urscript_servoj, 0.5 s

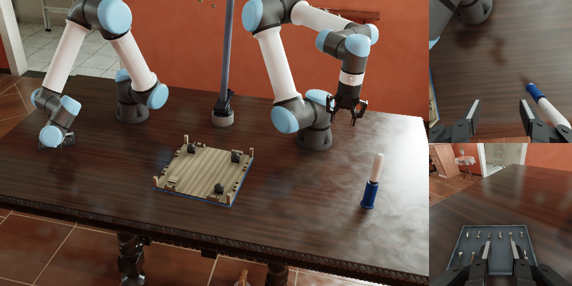R joints -26 23 119 100 136 -38, 375 -617 53, -73 -44 -52, -51 86 -1, 26. L joints -46 -35 124 89 90 -51, 329 503 276, 0 0 -100, 9 100 0, 56. Camera 1724 401 1075, -80 -20 -56, -25 97 1
servoj([-0.4518, 0.4054, 2.0753, 1.7438, 2.3697, -0.6654]) # right
rq_move(176) # right
servoj([-0.8040, -0.6084, 2.1664, 1.5589, 1.5665, -0.8921]) # left
rq_move(89) # left

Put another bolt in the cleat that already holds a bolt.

servoj([-0.4649, 0.4365, 2.0534, 1.7155, 2.3631, -0.6315]) # right
servoj([-0.8030, -0.6077, 2.1662, 1.5590, 1.5678, -0.8911]) # left
